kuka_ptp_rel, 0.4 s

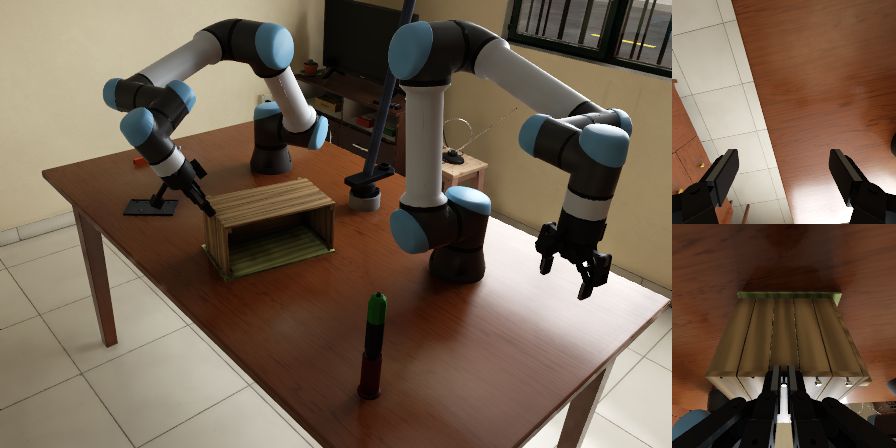R joints 22 38 63 74 74 -150, 572 4 937, -50 10 -86, -20 -98 0, 6. L joints -78 -10 112 102 90 -90, 275 794 1021, -1 -1 -100, -21 -98 1, 84. Camera 1223 1163 1638, -60 -63 -49, -74 67 4

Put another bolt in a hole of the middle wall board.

R: GRIP(20.1)
